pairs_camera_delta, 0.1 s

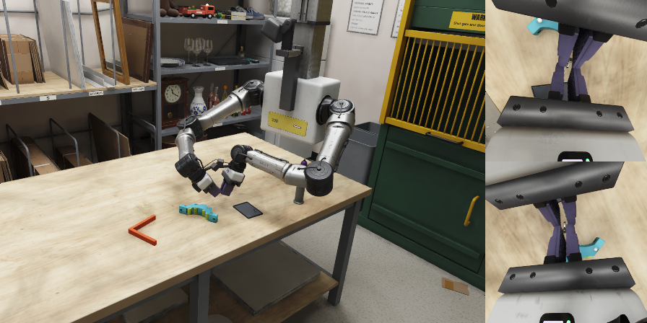R -109 122 1565, 58 62 52, 35 39 -85, 6. L -71 122 1581, -41 88 23, -35 -39 85, 11. Base. Camera 834, 7 -92 -39

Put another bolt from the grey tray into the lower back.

R: position x=-1 y=-1 z=-1 grip=-6 | L: position x=+0 y=+0 z=+0 grip=+6 | base forward=+0 left=+0 turn_left=+0.0
